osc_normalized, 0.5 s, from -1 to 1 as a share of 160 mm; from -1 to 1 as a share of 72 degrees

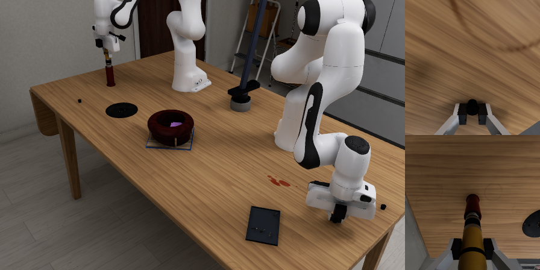R 363 -622 176, 1 -1 -100, -1 100 -1, 30. L 329 735 19, 0 1 -100, -50 87 0, 15. Camera 1236 1090 859, -57 -63 -53, -75 66 3

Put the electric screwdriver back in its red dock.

[-0.004, 0.000, 0.035, -0.003, 0.001, 0.000, -0.39, 0.000, 0.000, 0.000, 0.000, 0.000, 0.000, 0.74]
